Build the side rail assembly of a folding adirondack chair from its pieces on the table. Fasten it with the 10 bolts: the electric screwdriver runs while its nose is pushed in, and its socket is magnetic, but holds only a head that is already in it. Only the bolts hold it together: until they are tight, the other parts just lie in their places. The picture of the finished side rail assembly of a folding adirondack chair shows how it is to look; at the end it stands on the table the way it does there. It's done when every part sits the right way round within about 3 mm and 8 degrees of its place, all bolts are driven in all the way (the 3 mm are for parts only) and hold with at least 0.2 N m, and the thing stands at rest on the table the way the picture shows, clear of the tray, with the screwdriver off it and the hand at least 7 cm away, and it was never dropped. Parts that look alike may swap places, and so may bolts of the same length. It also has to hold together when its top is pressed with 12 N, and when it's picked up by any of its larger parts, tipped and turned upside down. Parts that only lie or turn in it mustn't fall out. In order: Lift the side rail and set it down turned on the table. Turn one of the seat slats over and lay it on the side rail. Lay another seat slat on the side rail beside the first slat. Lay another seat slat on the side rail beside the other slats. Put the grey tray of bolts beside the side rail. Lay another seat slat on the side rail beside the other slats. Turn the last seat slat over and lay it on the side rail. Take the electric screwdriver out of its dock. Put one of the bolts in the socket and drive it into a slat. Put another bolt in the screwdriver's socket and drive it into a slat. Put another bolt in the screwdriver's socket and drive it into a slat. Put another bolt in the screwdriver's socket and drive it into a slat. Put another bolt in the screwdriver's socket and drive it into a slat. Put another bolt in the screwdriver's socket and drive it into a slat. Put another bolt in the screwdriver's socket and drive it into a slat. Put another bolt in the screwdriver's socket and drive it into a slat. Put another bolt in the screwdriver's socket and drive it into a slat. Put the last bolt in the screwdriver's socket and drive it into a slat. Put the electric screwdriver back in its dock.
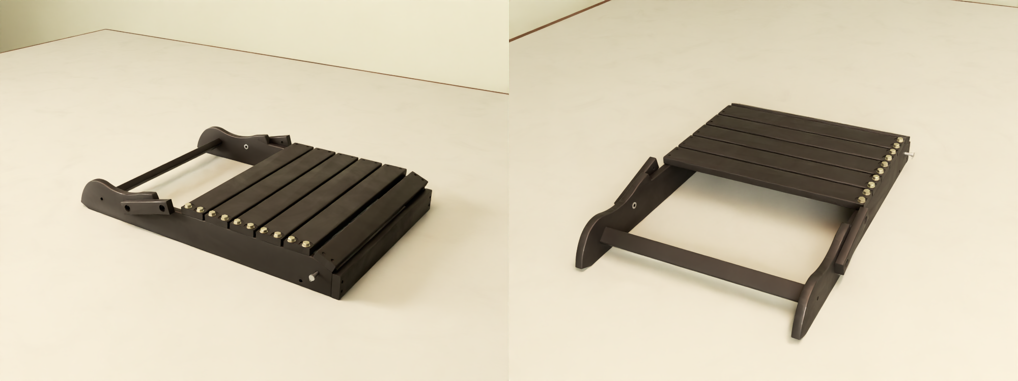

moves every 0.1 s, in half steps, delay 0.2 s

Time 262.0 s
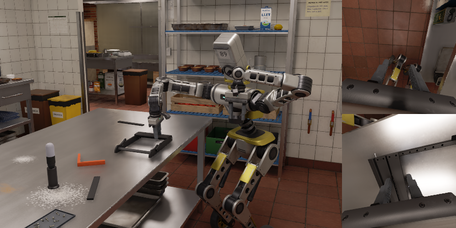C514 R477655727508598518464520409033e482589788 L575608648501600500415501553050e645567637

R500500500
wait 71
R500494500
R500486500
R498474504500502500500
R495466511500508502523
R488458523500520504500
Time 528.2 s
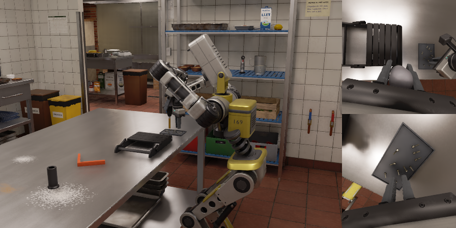C514 R508657777502600501457500590015e569582808 L491615732465591523555500583035e485551654

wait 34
R500502500
R500506500
R500514500
R498524498
R498526500
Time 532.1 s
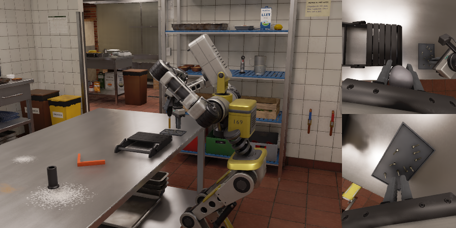C514 R508658777502600501457500590010e568583808 L491615732465591523555500583035e485551654

R500522502
R500514500
R500510498
hold
hold
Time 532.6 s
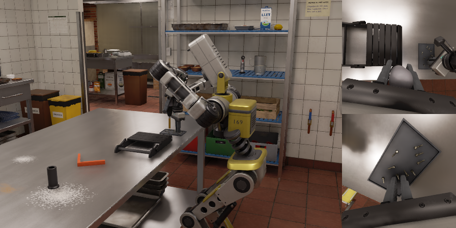C514 R507663777502600501457500590010e567585808 L491615732465591523555500583035e485551654

R500500500
hold
R500500500500500500490
hold
hold
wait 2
